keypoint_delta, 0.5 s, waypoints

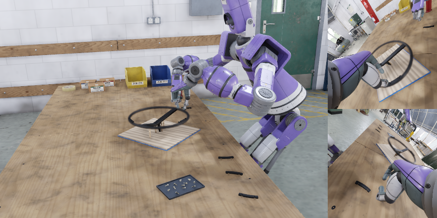R 74 571 1900, 0 100 0, -12 0 -99, 11, tips 18 28 106, 18 66 108, 6 44 74, -10 40 66. L 63 475 1425, -1 100 1, 78 1 -62, 11, tips 15 -28 125, 15 -66 125, 7 -43 74, -10 -40 66. Base. Camera 646, -1 32 95, 100 4 0

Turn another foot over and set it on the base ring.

R502519500499499506498499497t500500500i500500500m500500499r500500500 L500500500504500497496500503t500501499i500500500m500500500r500500500
